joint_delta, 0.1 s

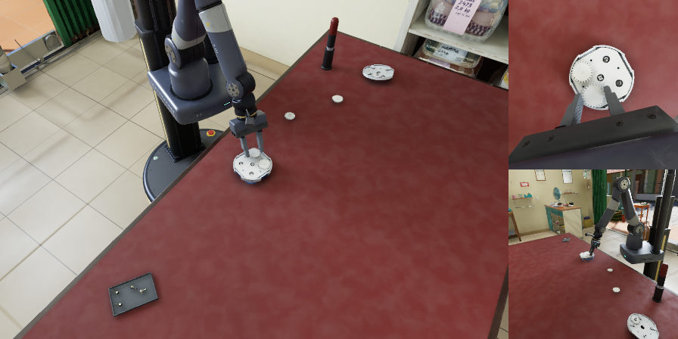R joints -6 30 117 -21 12 31, 460 24 53, 38 -4 -92, -10 -100 0, 41. Torso joints 430. Base. Camera 1134 -415 966, -52 34 -78, 55 84 0

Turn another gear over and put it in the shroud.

R499500503495497506490 B500500500
